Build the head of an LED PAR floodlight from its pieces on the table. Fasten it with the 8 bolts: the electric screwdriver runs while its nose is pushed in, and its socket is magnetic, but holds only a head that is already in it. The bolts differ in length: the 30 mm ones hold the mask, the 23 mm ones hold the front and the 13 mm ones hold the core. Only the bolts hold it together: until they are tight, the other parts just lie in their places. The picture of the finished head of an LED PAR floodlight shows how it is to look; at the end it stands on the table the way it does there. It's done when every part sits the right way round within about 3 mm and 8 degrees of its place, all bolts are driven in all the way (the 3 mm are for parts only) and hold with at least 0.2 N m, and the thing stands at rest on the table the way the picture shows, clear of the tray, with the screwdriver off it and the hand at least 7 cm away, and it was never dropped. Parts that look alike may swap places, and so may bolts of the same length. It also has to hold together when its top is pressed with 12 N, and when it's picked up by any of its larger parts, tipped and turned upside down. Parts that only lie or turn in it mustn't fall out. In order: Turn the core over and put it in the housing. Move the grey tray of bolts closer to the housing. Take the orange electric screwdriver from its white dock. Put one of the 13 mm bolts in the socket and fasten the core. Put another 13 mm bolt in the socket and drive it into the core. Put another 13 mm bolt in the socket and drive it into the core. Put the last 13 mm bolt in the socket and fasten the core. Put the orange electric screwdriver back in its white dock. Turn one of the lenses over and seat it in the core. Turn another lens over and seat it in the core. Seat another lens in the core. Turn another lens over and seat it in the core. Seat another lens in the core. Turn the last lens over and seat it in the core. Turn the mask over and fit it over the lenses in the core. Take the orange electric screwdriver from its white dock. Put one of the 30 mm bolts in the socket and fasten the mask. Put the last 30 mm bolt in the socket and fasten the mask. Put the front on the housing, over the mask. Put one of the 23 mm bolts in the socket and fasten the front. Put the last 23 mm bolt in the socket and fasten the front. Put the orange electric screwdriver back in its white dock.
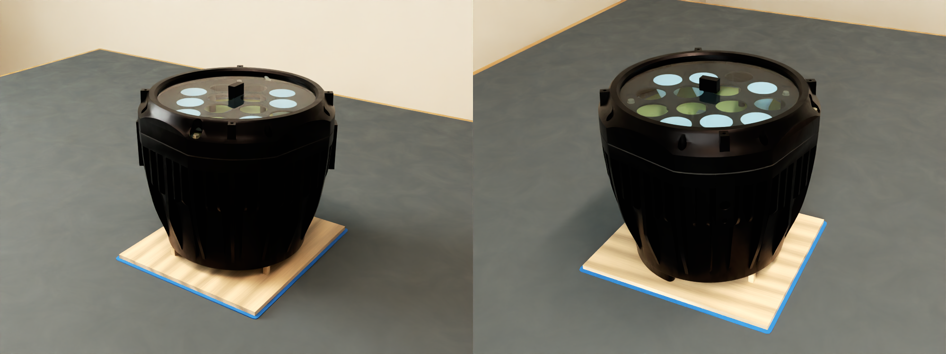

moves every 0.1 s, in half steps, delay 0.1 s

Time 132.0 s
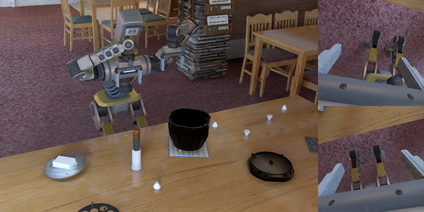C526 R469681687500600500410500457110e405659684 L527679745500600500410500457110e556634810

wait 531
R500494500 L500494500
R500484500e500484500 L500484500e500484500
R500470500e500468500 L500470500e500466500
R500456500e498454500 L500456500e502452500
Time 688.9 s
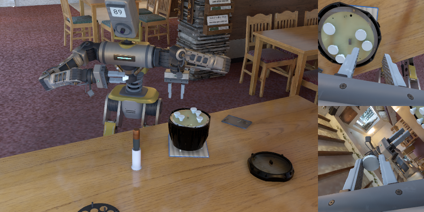C526 R478648630600499497502587550030e373675677 L534679649500600499400500510046e588650690

R504500501 L506498503 B500500583
R504498501 B500500583
B500500582
R498500500 L498502500 B500500580
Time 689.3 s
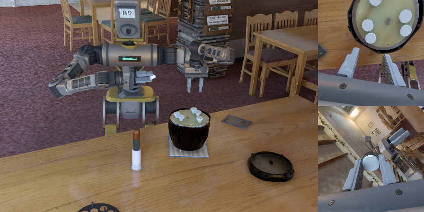C526 R506648636597499523490587549030e393675655 L556678669500600499401500484046e597649722

R494500499 L496500497 B500500577
R493500497500502500500 L495500495 B500500574
R491500494 L494500491502502500500 B500500570
R489500494500504500500 L494500489502504500500 B500500565
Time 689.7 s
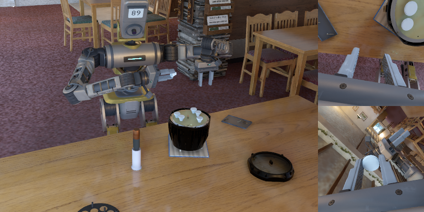C526 R526648645591499541480587546030e408675643 L568679687500600500406500465046e599649744

R485500491500504500500 L492500486500504500500 B500500560
R483500491500504500500 L493500484500504500500 B500500554
R484500489500504500500 L493500482500506500500 B500500548
R484500487500506500500 L492500480500506500500 B500500541
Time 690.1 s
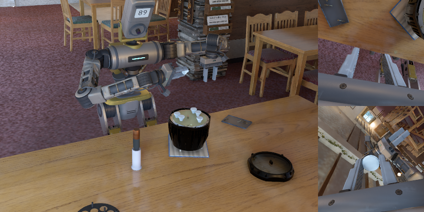C526 R540648655584499555473587542030e427675633 L576679704500600500413500451046e596649768

R483498485500506500500 L490500478500506500500 B500500534
R481500482500506500500 L490500476500506500500 B500500526
R479500482500506500500 L493500474500506500500 B500500519
R479500482500508500500 L493500472500506500500 B500500511
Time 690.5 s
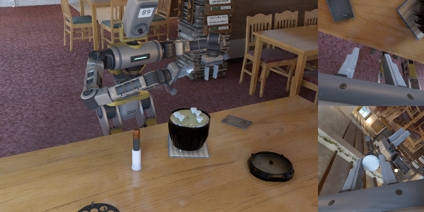C526 R543648658581499558472587541030e431675630 L577679708500600500415500448046e594648773

R479500482500508500500 L491500472500508500500
R481500484500506500500 L490500476500506500500
R484500487500504500500 L493500482500504500500
R493500495500502500500 L496500489
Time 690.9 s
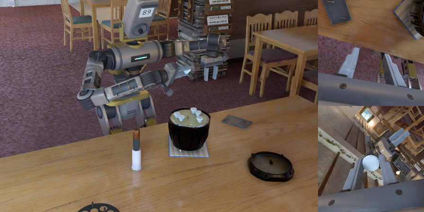C526 R540648655584499555473587542030e427675629 L575679704500600500413500451046e594647770

R496500497 L499500496500502500500
hold
hold
hold
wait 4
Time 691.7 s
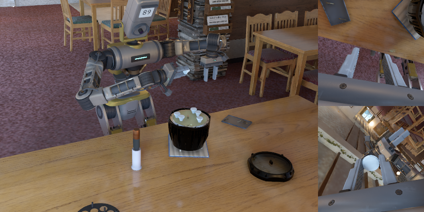C526 R539648655584499554473587543030e426675629 L575679703500600500412500452046e594647768

hold
R500502500498500502500
R500506498495498505500
R501514496490496508500
R503526493483494515500
R504538489475492524500
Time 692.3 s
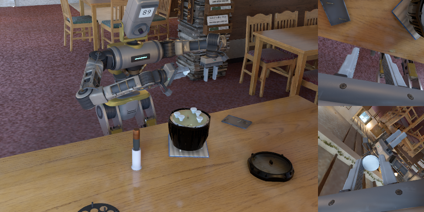C526 R539650654583504555470587539030e426673629 L575679703500600500412500452046e594647768

R503548482465488532500
R502556478460486537500
R502560478458486539500
R502562476456486541500
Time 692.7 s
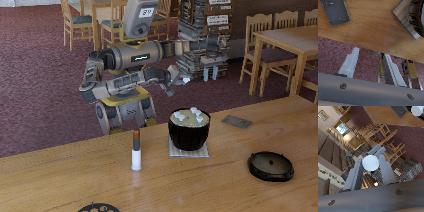C526 R540661650572540557445583511030e434661627 L575679703500600500412500452046e594647768

R501562474454486540500e552440504
R499560473456486541500 Le500500500
R499560471456486541500
R501560472455486542500e565452520
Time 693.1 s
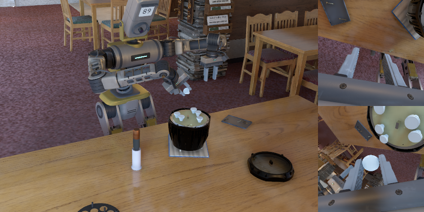C526 R540673646552572547426565483030e443653628 L575678703500600500412500452046e594646768

R500552469456486541500
R498552469456486539500
R498554469458488537500
R499550473465490532500
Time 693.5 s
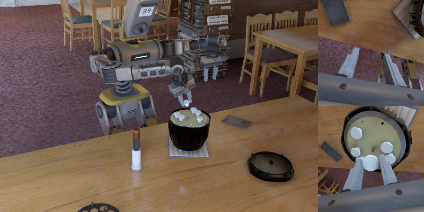C526 R540685639522595523414530458030e457644633 L575679703500600500412500452046e595646768

R497548481473492523500
R498544487481494517500
R500538492488496510500
R501528496495498505500
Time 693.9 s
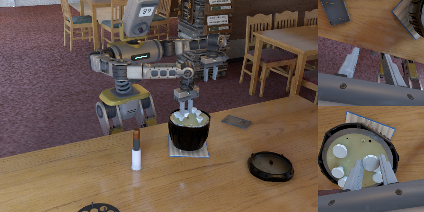C526 R539696634502600503414503449030e466644638 L575679703500600500412500452046e595646768

R500520500
R500512500
hold
R500500500
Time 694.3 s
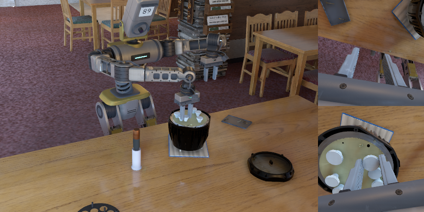C526 R540701634500600501414500448030e468646638 L575679703500600500412500452046e595646768

hold
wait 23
R500502500
R502506500500500498500
R502510498501500496500
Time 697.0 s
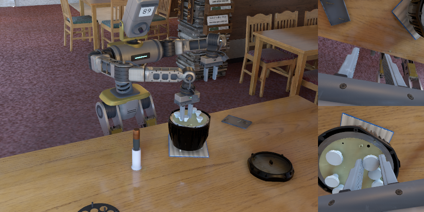C526 R540701634500600501414501448030e468646638 L575679703500600500412500452046e595646768

R500510498501500496500
R498508500
hold
hold
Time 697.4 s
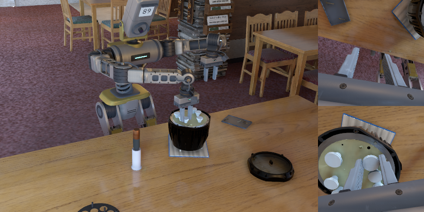C526 R540703634502600501414502448030e466647637 L575679703500600500412500452046e595646768

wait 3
R500502500
R500506500
R500510500e500518498
R500510500
hold
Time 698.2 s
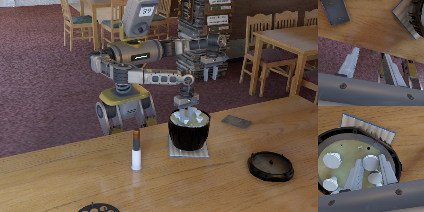C526 R540704634502600501414502448030e466649637 L575678703500600500412500452046e595646768

hold
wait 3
R500500498
R500498498
R500496498
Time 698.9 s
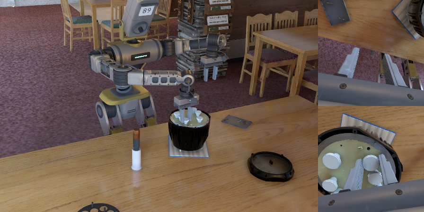C526 R540704634502600501414503448030e466650637 L575679703500600500412500452046e595646768

hold
hold
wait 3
R500502500
R500506500
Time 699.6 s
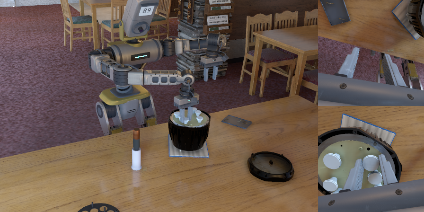C526 R540704634502600501414502448030e467649637 L575679703500600500412500452046e595646768

hold
hold
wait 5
R500498502
R500496502
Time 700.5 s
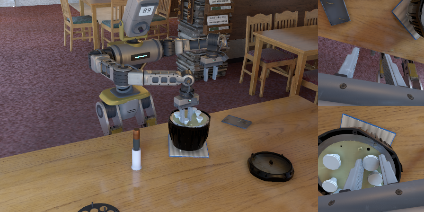C526 R540704634502600501414502448030e467650637 L575679703500600500412500452046e595646768

hold
hold
hold
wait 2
R500502500e500510500
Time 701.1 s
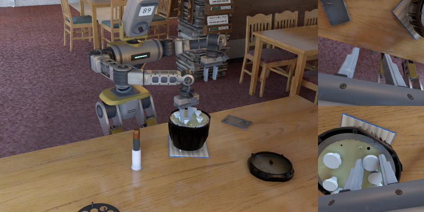C526 R540704634502600501414502448030e466650637 L575679703500600500412500452046e595646768

R500504500
R500506498e500516500
hold
hold
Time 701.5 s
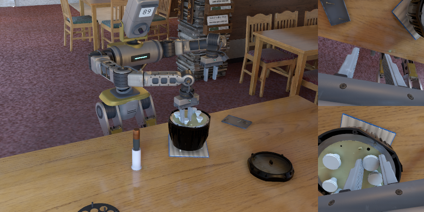C526 R540704634502600501414503448030e467652637 L575678703500600500412500452046e594647768

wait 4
R500500500
R498498500
R498496500
hold
hold
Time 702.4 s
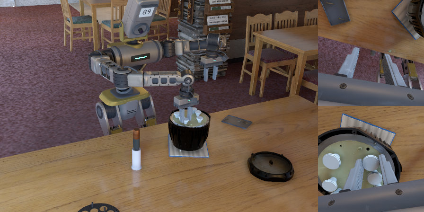C526 R539704634502600501414502448030e466652637 L575679703500600500412500452046e594647768

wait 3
R502504502
R502506502e502512500
hold
hold
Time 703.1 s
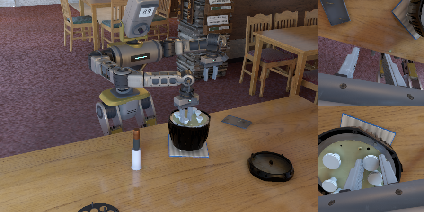C526 R540704634502600501414502448030e467653637 L575678703500600500412500452046e594647768

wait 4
R500500500
R500496500
hold
hold
hold
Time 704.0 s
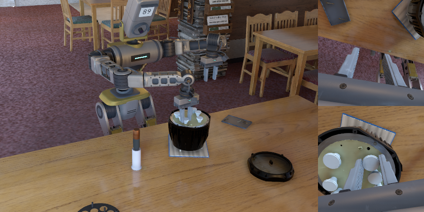C526 R540704634502600501414502448030e467653637 L575679703500600500412500452046e594647768

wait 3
R500504500
R500506500
hold
hold
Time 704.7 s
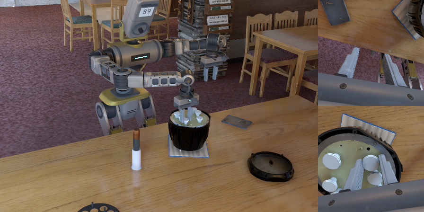C526 R540704634502600501414502448030e467653637 L575679703500600500412500452046e594647768

hold
hold
hold
hold
R500500500
R500496500
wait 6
R500504500
R500506500
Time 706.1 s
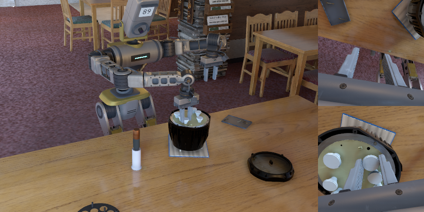C526 R540704634502600501414502448030e467653637 L575679703500600500412500452046e594647768

hold
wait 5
R500500498
R500498498
R500496500
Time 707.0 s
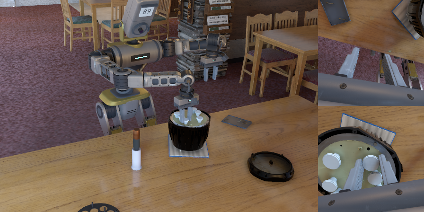C526 R540704634502600501414502448030e467653637 L575679703500600500412500452046e594647768

hold
R500498500
hold
hold
hold
